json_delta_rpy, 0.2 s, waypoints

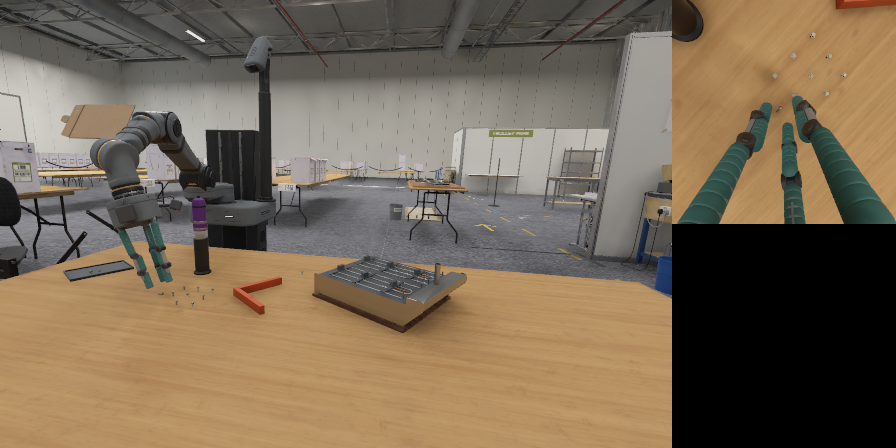R 666 203 803, 0 30 -95, 4 95 30, 34. Base. Camera 1300 749 1086, -96 -18 -19, -19 98 2

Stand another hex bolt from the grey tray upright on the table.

{"arm": {"position": {"x": 0.5, "y": 5.0, "z": -1.4}, "rotation": {"roll": -8.9, "pitch": 0.3, "yaw": -0.5}}}
